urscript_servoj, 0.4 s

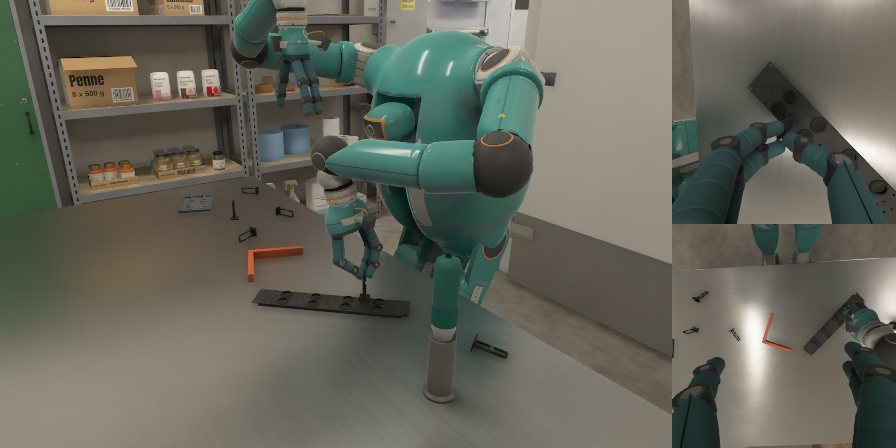R joints 104 38 -47 104 104 -114 3, 371 -27 1130, 0 0 -100, 0 100 0, 126, tips 0 -75 146, 12 74 147, -12 74 147. L joints 66 55 -63 114 -101 99 71, 358 199 832, -19 15 -97, 98 0 -19, 0, tips 0 6 145, 12 -8 146, -12 -5 145. Torso joints 468. Base. Camera 835 908 1259, -48 -80 -36, -86 52 -2
servoj([1.8113, 0.6580, -0.8287, 1.8163, 1.8198, -1.9938, 0.0545]) # right
rq_move(0) # right
set_thumb([0.000, -0.075, 0.146]) # right
set_index([0.012, 0.074, 0.147]) # right
set_middle([-0.012, 0.074, 0.147]) # right
servoj([1.1584, 0.9617, -1.0980, 1.9949, -1.7571, 1.7319, 1.2308]) # left
rq_move(255) # left
set_thumb([0.000, 0.006, 0.145]) # left
set_index([0.012, -0.008, 0.146]) # left
set_middle([-0.012, -0.005, 0.145]) # left
set_torso([0.468])
set_base([0.000, 0.000, 0.0000])

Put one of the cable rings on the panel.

servoj([1.1763, 0.9228, -1.1231, 1.9432, -1.7479, 1.7671, 1.2165]) # left
rq_move(254) # left
set_thumb([0.000, 0.004, 0.143]) # left
set_index([0.012, -0.005, 0.145]) # left
